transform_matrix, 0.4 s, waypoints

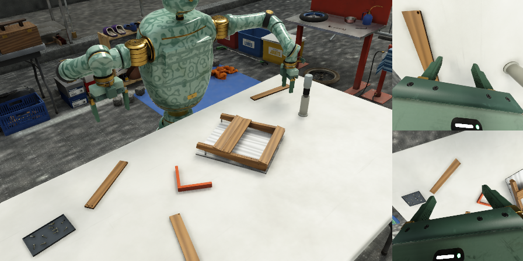R 363 -505 287, 0 0 -100, -1 100 0, 110. L 410 450 63, 0 0 -100, 92 -39 0, 70. Base. Camera 1383 -853 893, -67 47 -57, 61 79 -6
right matrix: -1.000 -0.014 -0.001 0.363 -0.014 1.000 0.000 -0.505 0.001 0.000 -1.000 0.287; gripper: 0.110
left matrix: 0.394 0.919 0.005 0.410 0.919 -0.394 0.003 0.450 0.005 0.003 -1.000 0.063; gripper: 0.070
base: 0.000 0.000 0.000

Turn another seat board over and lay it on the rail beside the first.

right matrix: -1.000 -0.013 -0.002 0.363 -0.013 1.000 0.001 -0.506 0.002 0.001 -1.000 0.287
left matrix: 0.394 0.919 0.004 0.410 0.919 -0.394 0.004 0.450 0.005 0.002 -1.000 0.063
base: 0.007 -0.102 0.134
